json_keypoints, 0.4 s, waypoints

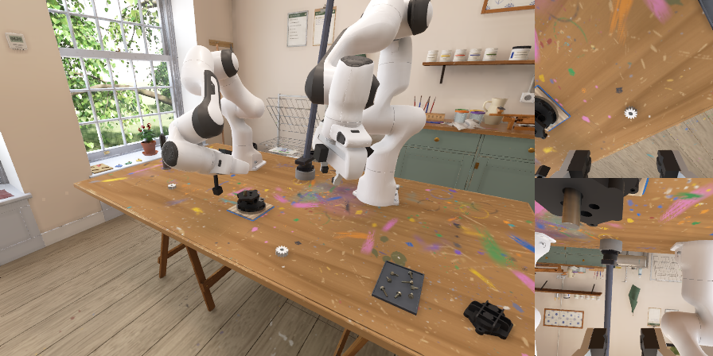R 459 -71 936, -91 3 -40, -1 -100 -7, 26. L 506 310 1005, -5 -14 -99, 64 76 -14, 52. Camera 1137 532 1252, -77 -52 -37, -56 83 0
{"right": {"points": [569.2, -75.5, 983.9, 459.5, -48.7, 937.2, 459.2, -94.2, 934.0]}, "left": {"points": [512.4, 327.1, 1124.0, 528.7, 337.6, 1000.2, 482.9, 283.1, 1010.5]}}

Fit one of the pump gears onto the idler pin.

{"right": {"points": [529.7, -196.0, 1093.7, 446.6, -171.6, 1007.5, 455.0, -215.7, 999.1]}, "left": {"points": [572.7, 258.7, 1012.6, 593.8, 275.3, 890.2, 546.3, 221.4, 895.9]}}
